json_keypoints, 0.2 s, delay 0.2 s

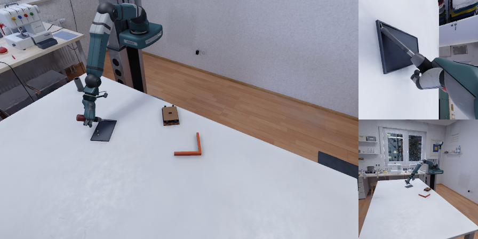R 191 -712 29, -39 -38 -84, 75 -66 -5, 0, tips 35 65 102, 20 40 64, 5 40 64. Base. Camera 942 -1101 780, -31 63 -71, 89 46 2
{"arm": {"points": [237.5, -666.9, 129.4, 183.7, -705.8, 29.0, 198.7, -719.0, 28.0], "thumb": [34.6, 64.9, 102.4], "index": [19.7, 39.8, 64.5], "middle": [5.3, 40.2, 63.7]}, "base": [0.0, 0.0, 0.000]}

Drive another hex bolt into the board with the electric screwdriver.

{"arm": {"points": [257.0, -675.6, 130.7, 199.2, -714.8, 32.6, 215.2, -726.4, 29.8], "thumb": [34.2, 65.6, 102.0], "index": [21.7, 48.8, 58.4], "middle": [5.4, 46.1, 59.7]}, "base": [0.2, 0.0, 0.000]}
